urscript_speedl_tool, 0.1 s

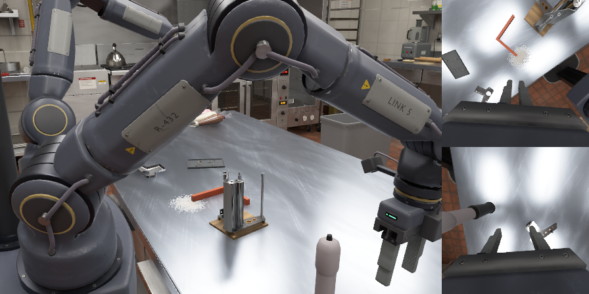R 274 363 521, -9 100 2, 83 6 56, 60. L -124 250 1138, 1 100 0, -32 0 -95, 13. Base. Camera 529, 0 30 96, 100 0 0

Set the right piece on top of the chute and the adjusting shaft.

speedl(in_tool([-0.079, 0.061, 0.086, 0.06, 0.06, -0.69]), a=5) # right
rq_move(116) # right
speedl(in_tool([0.000, 0.000, 0.000, 0.00, 0.00, 0.00]), a=5) # left
rq_move(224) # left
set_base([0.000, 0.000, 0.00])
